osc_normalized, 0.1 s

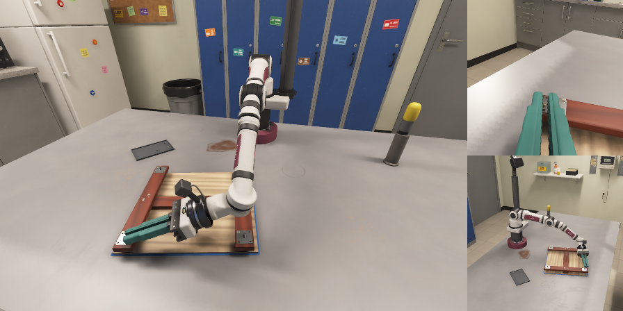R 643 -143 54, 42 -87 -26, -90 -44 0, 6. Camera 867 158 434, -81 -26 -52, -29 96 -2

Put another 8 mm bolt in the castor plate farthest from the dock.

[0.000, 0.000, 0.000, 0.000, 0.000, 0.000, 1.00]
